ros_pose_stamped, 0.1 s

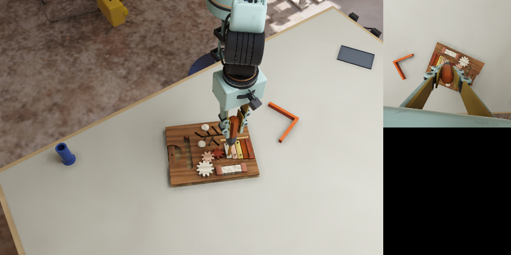R 668 -524 213, 1 0 -100, -17 -99 0, 33. Base. Camera 1098 -937 1103, -47 29 -83, 54 84 -1
pose: {position: {x: 0.6681, y: -0.5239, z: 0.2125}, orientation: {x: -0.996, y: 0.084, z: -0.006, w: 0.002}}
gripper: {position: 0.0333}
base: {forward: 0.0000, left: 0.0000, turn_left: 0.000}

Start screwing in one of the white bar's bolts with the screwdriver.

pose: {position: {x: 0.6681, y: -0.5240, z: 0.2115}, orientation: {x: -0.985, y: 0.170, z: -0.007, w: 0.001}}
gripper: {position: 0.0000}
base: {forward: 0.0000, left: 0.0001, turn_left: 0.000}
